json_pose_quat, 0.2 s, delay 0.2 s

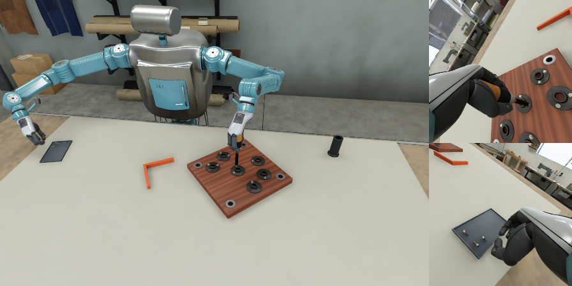R 548 -500 800, -15 27 -95, 86 50 0, 2, tips 18 34 107, 18 60 108, 6 44 74. L 576 410 902, 3 10 -99, -94 35 0, 21, tips 15 -22 124, 24 -61 126, 6 -57 126. Base. Camera 1351 481 1550, -76 -16 -63, -18 98 -3
{"right": {"position": [0.548, -0.500, 0.800], "rotation": [0.135, -0.493, -0.856, -0.079], "gripper": 0.002, "thumb": [0.018, 0.034, 0.107], "index": [0.018, 0.060, 0.108], "middle": [0.006, 0.044, 0.074]}, "left": {"position": [0.576, 0.410, 0.902], "rotation": [0.042, -0.570, 0.820, 0.031], "gripper": 0.021, "thumb": [0.015, -0.022, 0.124], "index": [0.024, -0.061, 0.126], "middle": [0.006, -0.057, 0.126]}, "base": [0.000, 0.000, 0.000]}

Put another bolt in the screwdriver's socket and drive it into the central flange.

{"right": {"middle": [0.006, 0.044, 0.075]}, "left": {"position": [0.577, 0.411, 0.900], "gripper": 0.007, "thumb": [0.017, -0.033, 0.122], "index": [0.023, -0.055, 0.124], "middle": [0.006, -0.055, 0.124]}}
